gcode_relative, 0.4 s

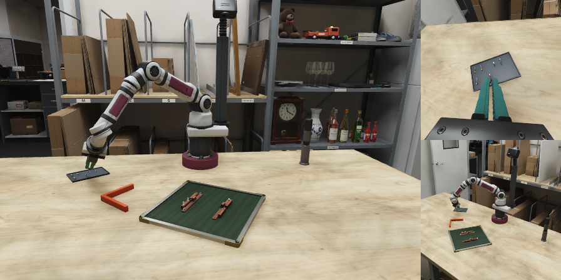R 150 -455 818, -59 -37 -72, -23 93 -29, 6. Camera 1264 -126 1212, -96 13 -25, 13 99 2

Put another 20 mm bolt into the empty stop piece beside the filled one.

G91 G1 X64.4 Y64.9 Z13.3 A-12.0 B-10.8 C-11.0 S0.0
